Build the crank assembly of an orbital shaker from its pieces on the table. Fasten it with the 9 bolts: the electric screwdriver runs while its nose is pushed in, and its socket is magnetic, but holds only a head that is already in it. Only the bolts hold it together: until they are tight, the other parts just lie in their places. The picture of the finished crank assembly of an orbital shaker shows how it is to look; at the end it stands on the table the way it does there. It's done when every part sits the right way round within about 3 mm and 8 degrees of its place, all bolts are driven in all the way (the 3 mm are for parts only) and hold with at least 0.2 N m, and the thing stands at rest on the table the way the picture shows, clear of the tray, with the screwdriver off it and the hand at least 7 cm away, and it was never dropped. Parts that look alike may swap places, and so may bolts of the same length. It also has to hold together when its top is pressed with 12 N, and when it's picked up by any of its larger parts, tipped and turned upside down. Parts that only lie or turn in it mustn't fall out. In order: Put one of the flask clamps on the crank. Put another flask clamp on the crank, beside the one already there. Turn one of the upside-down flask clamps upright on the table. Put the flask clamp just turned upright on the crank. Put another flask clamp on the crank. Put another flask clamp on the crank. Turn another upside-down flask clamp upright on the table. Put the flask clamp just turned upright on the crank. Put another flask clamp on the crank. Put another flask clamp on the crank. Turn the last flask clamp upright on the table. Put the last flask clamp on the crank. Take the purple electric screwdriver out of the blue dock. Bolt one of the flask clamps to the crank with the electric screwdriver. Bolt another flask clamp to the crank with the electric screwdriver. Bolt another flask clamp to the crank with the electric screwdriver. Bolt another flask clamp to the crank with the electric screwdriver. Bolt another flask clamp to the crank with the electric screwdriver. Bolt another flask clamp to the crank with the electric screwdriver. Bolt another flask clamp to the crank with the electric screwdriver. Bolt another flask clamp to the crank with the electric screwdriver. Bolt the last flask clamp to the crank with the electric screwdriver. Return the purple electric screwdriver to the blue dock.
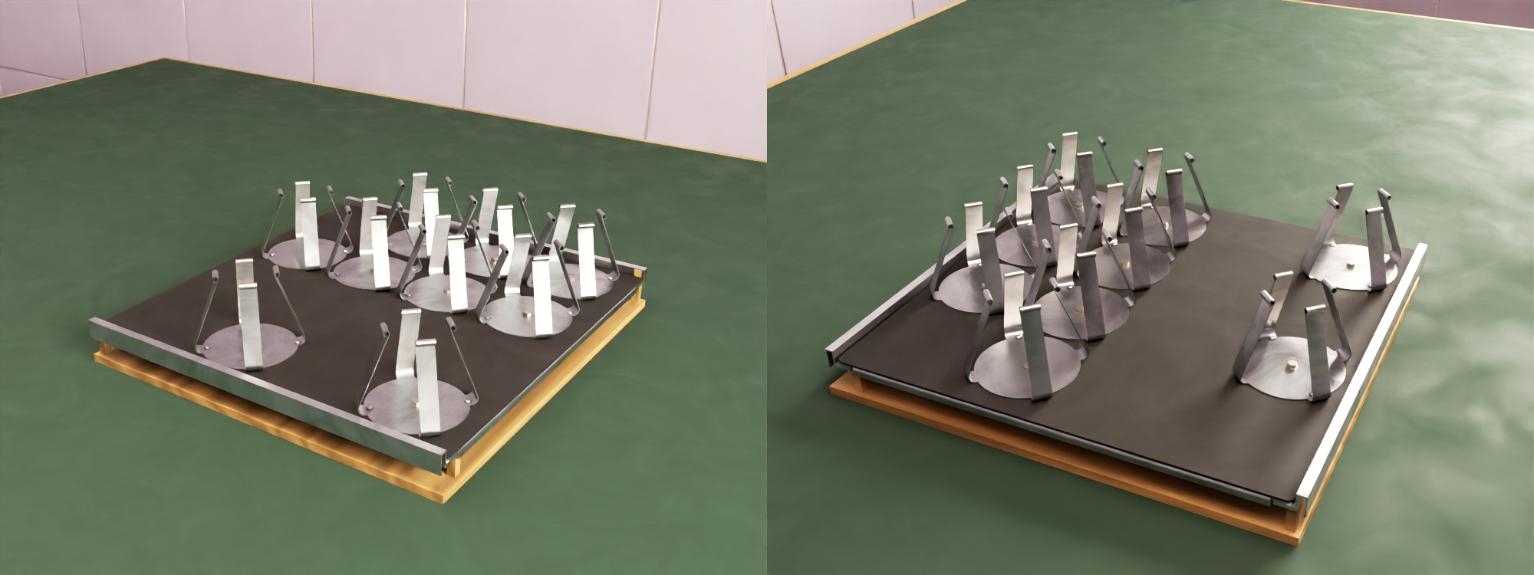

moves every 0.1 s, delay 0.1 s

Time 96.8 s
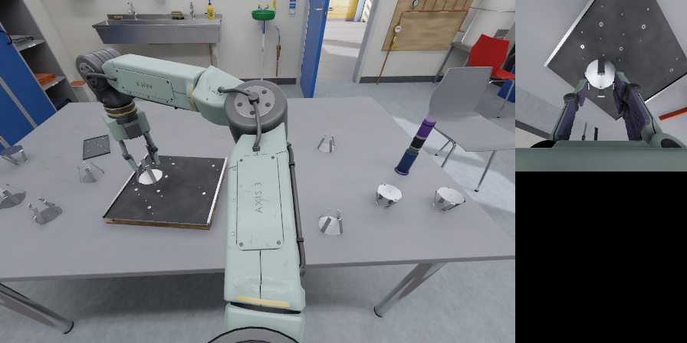C542 R420601373500600500577500564042e500545330

R501525501
R500525501
R500520500
R500512500
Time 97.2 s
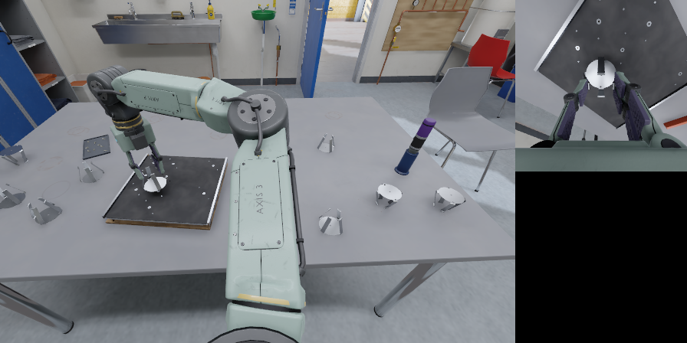C542 R421610374500600500577500564042e501550332

R500506500
hold
hold
hold
